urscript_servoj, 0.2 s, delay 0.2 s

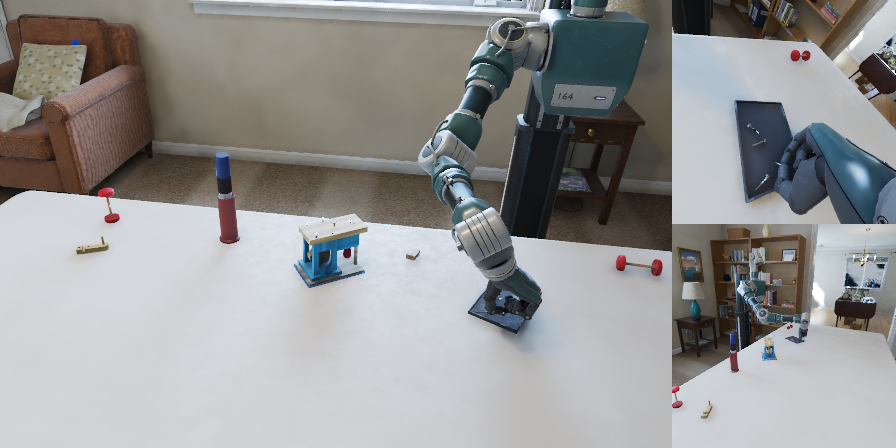R joints 51 23 -34 54 70 -101 -95, 585 -172 8, -1 -11 -99, -35 93 -10, 0, tips 18 40 106, 19 53 108, 7 43 70, -10 41 62, -21 40 56. Torso joints 649. Base. Camera 1396 -374 662, -85 -12 -51, -15 99 1
servoj([0.8964, 0.3975, -0.5879, 0.9431, 1.2226, -1.7692, -1.6528])
rq_move(255)
set_thumb([0.018, 0.040, 0.106])
set_index([0.019, 0.053, 0.108])
set_middle([0.007, 0.043, 0.070])
set_ring([-0.010, 0.041, 0.062])
set_little([-0.021, 0.040, 0.056])
set_torso([0.649])
set_base([0.000, 0.000, 0.0000])

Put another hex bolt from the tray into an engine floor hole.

servoj([0.8977, 0.4004, -0.5865, 0.9463, 1.2248, -1.7732, -1.6513])
set_thumb([0.018, 0.042, 0.105])
set_index([0.019, 0.051, 0.107])
set_little([-0.021, 0.039, 0.057])
